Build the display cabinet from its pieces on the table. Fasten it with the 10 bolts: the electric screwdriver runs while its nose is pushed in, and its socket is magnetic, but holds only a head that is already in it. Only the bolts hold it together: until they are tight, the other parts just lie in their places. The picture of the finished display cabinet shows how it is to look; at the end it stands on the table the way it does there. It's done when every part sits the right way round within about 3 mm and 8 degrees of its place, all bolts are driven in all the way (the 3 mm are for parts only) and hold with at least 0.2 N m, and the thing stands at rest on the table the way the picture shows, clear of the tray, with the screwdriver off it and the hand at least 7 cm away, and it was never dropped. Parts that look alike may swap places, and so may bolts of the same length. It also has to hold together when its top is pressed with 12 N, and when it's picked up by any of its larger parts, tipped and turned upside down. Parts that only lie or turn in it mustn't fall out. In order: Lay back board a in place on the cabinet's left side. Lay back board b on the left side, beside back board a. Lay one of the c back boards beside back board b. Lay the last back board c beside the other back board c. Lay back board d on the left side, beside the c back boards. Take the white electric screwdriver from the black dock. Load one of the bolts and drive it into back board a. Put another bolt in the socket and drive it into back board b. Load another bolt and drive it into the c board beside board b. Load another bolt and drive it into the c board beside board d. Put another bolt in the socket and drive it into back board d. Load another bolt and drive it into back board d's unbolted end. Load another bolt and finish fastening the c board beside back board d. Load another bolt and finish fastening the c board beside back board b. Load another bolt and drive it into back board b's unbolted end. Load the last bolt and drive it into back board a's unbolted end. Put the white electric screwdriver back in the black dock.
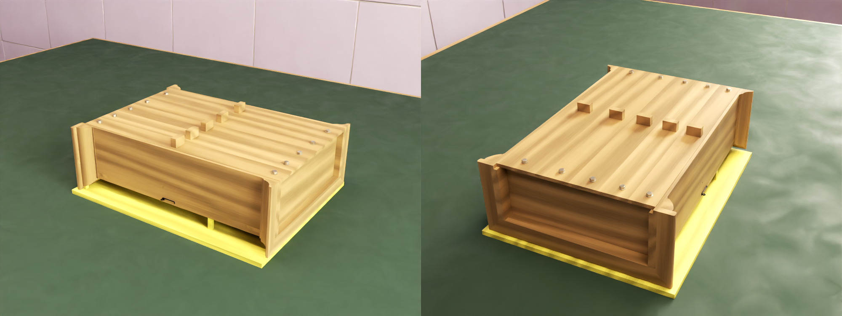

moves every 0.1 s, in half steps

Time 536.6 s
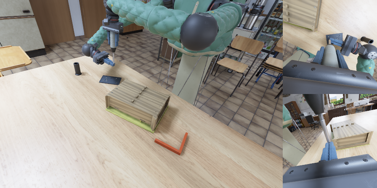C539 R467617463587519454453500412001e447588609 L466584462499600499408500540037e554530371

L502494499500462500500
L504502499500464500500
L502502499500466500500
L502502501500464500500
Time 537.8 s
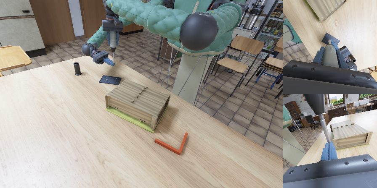C539 R467617463587519454453500412001e447588610 L466584462500600499402499479037e554530372

L502502501
hold
hold
hold
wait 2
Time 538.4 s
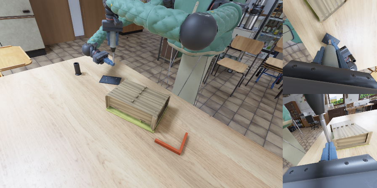C539 R467617463587519454453500412001e447588610 L466584462500600499402500479037e554530372

hold
L504500501
L504494501
L504490499
L504492499
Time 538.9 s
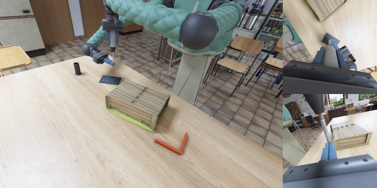C539 R467616463587519454453500412001e447588610 L466584462500600499402500479037e554530372

hold
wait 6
L502494501
L502492501
hold
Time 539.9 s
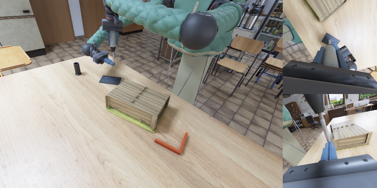C539 R467616463587519454453500412001e447588610 L466583462500600499402500479037e554530372

hold
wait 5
L504494499500502500500
L502486499500510500500
L502478499500522500500
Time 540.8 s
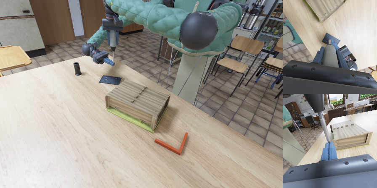C539 R467616463587519454453500412001e447588610 L466583462500600499402500482037e554529372

L504476501500540500500e495492503
Re499504487 L506478502500554500500
L506480500500560500500e498496501
Re497512487 L507484498500558500500
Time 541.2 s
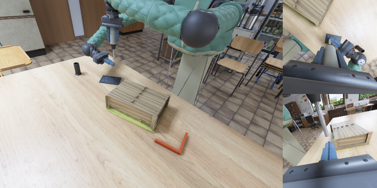C539 R467617463587519454453500412001e447587609 L467580462500600499401500514037e554528372

L504474499499552502500e498494501
Re499514487 L506486502500538500500
L502484501500520500500e495496503
Re499514487
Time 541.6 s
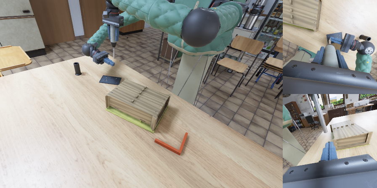C539 R468617463587519454453500412001e447587609 L467577462500600499412500547037e554527371

Le497500503
Re499514487
hold
hold
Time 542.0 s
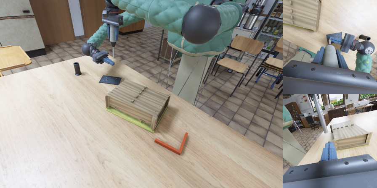C539 R467616463587519454453500412001e447587610 L466576462499600499412500547037e554524371

L506500500
hold
hold
hold
hold
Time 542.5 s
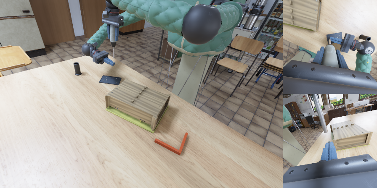C539 R467616463587519454453500412001e447588609 L467576462499600499412500547037e554525371

hold
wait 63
L500496494504492499500
L494500484512474493500
L490506475520458487500
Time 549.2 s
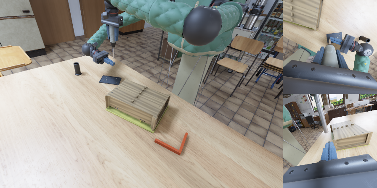C539 R467616463587519454453500412001e447588609 L466577460502600503408500539037e555527371

L487512470524448481500
L487516470522446479500
L488522474520450478500
L493522481513466483500
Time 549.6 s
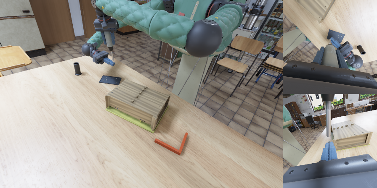C539 R467616463587519454453500412001e447588610 L462581454512597523401512502037e559536368

L498516491506484491500
L500510500
L502504501
L504500501498500501500
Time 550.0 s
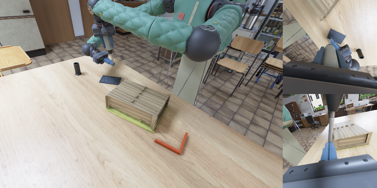C539 R467616463587519454453500412001e447588610 L462585453514595527401516495037e559539368

L509496506495500503500
L514492516488500507500
L519490528478500513500
L522488535471500515500e477462515
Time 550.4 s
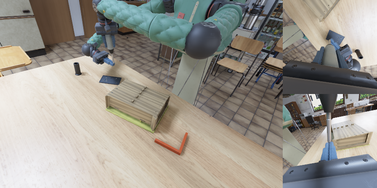C539 R467617463587519454453500412001e447588610 L464585457509598517401510494037e558535369

Re500506485 L522490535469500517500
L516494525476508512500e475472518
L510500511488522505500
L501492498498534501500
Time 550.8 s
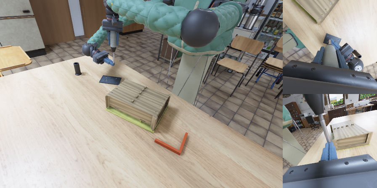C539 R467616463587519454453500412002e447587609 L466584462500600499400500500037e554527372

L503498497502538501500
L502494499500536500500
L504494501500536500500
L503494503499536502500
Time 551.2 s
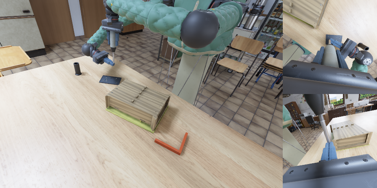C539 R467616463587519454453500412001e447587609 L466584462500600499404500529037e554528371

L502496501499534502500
L502494499500534500500e495502503
Re497510487 L501496496500536500500
L502494499499536502500e497504503
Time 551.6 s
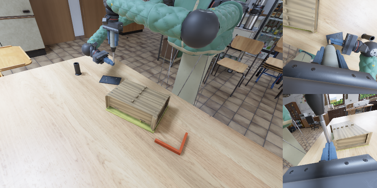C539 R467616463587519454453500412001e447587609 L466584462499600499414500550037e554529371

Re499512487 L502496499499536502500
L502490501499536502500
L502492501499536502500
L504500499499536502500
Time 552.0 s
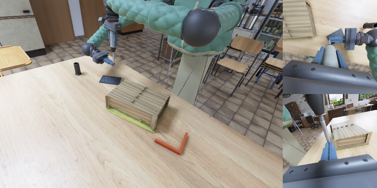C539 R467617463587519454453500412001e447588610 L466585462499600500434500575037e554527371

L502494499499536502500
L504496499499536502500
L504496501499536502500
L504494501499530502500
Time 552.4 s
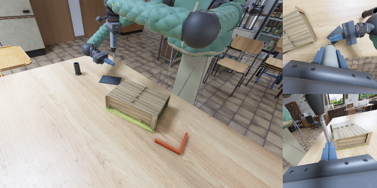C539 R467617463587519454453500412001e447588610 L466585462499600500453500588037e555528371

L504496501
hold
hold
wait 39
R504496499500500500515
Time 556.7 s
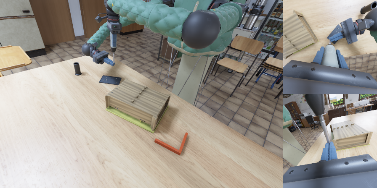C539 R467617463587519454453500412001e447588610 L467585462498600500462500593037e555528371

R504496499500500500508
hold
R502498501
hold
L504496499
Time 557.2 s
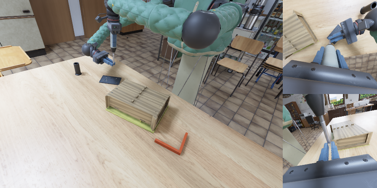C539 R467616463587519454453500412009e447588610 L467585462498600500462499593037e555529371

R500498500 L504494499
R493496504 L509490496
R484494512 L514484493
R476500527501498502500 L518480488
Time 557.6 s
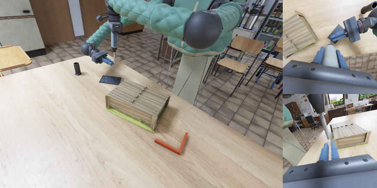C539 R465616464587519454453500412009e447587610 L468584461498600500462500593037e556528370

R474512536504494507500 L522478481500498500500
R492528537512484526500 L522480471500492500500
R512540534517472544500 L521484458500482500500
R521542524519466553500e470450457 L522490448501472498500e535500478
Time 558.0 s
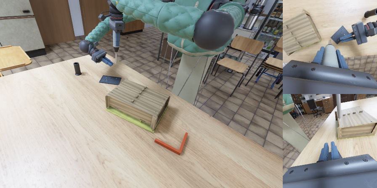C539 R463624473585543470467499405009e445581611 L472581453498600499453500588037e563527366

R520542518518466557500 L520498441501466498500
R512542518514464557500 L518504441500462500500
R507542519509464560500 L520510439499460502500
R504538516504464561500 L524514442500460500500
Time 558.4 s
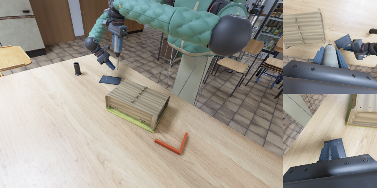C539 R465634477562578496494499400009e440571604 L476583440498600499429499571037e573528360

R503534513503464561500 L526516449500462500500e538512481
R501536511499466558500 L525516453500466500500
R500536508494468554500 L521518458500472500500
R497536505491470549500 L517522465500480500500
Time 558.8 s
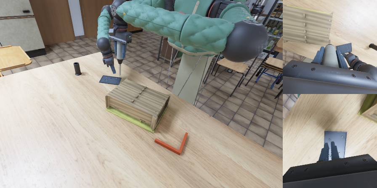C539 R465643479524597505520500402009e437565599 L481588430499600499414499552037e582530356

R493530502491474543500 L513520473498486499500
R494530500491480533500 L511518480498492499500
R496528499491484525500 L507516487500496500500
R498524499496492514500 L505512497
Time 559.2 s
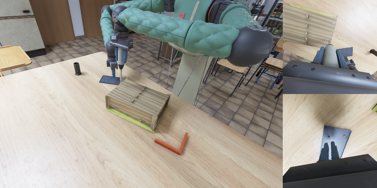C539 R463650479501600500534500406009e437565598 L482593425499600499412500547037e586533354

R500518500e498506485 L503508503
R502510501 Le493504502
hold
R502496501
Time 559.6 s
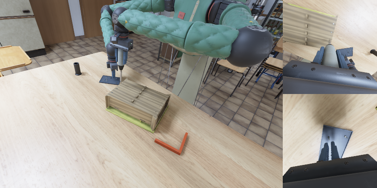C539 R463653479500600501534500406009e437565597 L483594426499600499412500547037e586533354

hold
L502494501
hold
hold
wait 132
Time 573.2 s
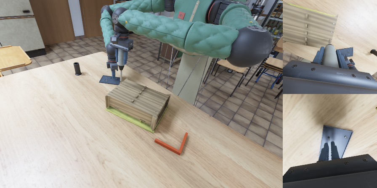C539 R463653479501600501534500406009e437565597 L483594426499600499412500547037e586533354

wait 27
R502498501 L502496501
R506504502500496500500 L502502501
R510510503500494500500 L501508498
R512512503500494500500 L498514499
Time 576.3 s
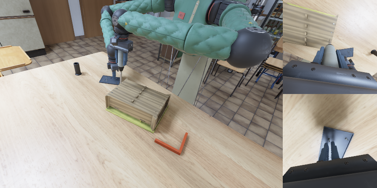C539 R464654479501600501536500407009e437566596 L482596425499600499412500547037e586534354

R510512501500494500500 L498516499
R506512500 L500514500
R502508501 L504510501
R500502500 L505504503
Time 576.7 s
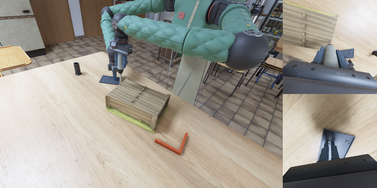C539 R464657479501600501538501408009e437567596 L482600425499600499412500547037e586536354

R502498501498500501491 L505500505
L502500501
R502498501500500500500 L499500498
L502498494
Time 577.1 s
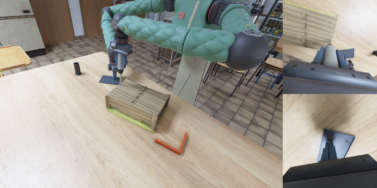C539 R465657479500600500538500408001e438567596 L482600425499600499412500547037e586536354

L505498497
L503498503
L498496506
L498496499
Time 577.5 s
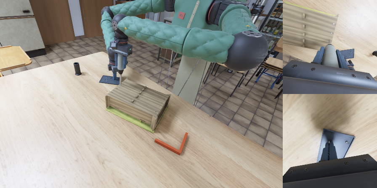C539 R465657479500600500538500408001e438567596 L482601425499600499412500547037e586537354

L501496496
L506496500
L507496504499500502500
hold
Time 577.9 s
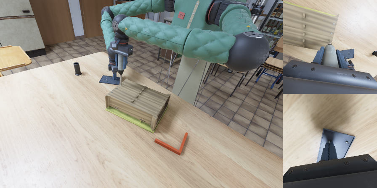C539 R465657479500600500538500408001e438567596 L482601425498600499412499547037e587537354

L501496502
L500494500
hold
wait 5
L501496502
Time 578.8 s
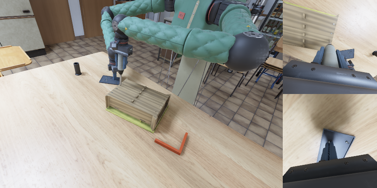C539 R465657479500600500538500408001e438567596 L482601425499600499412499547037e587537354

R501490502 L502498501
R501478502 L502502501
R501460502503504495500 L502502501
R503446503506508487500 L501502502
